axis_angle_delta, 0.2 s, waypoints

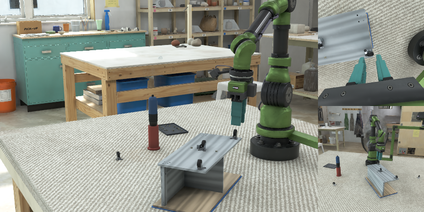R 248 103 181, 3 -4 -100, -82 -57 0, 28. Camera 1087 1149 540, -46 -85 -23, -88 48 -2

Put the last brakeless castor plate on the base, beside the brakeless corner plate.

position: 0.1 0.3 1.5; rotation: -0.67 -0.73 0.14 11.0
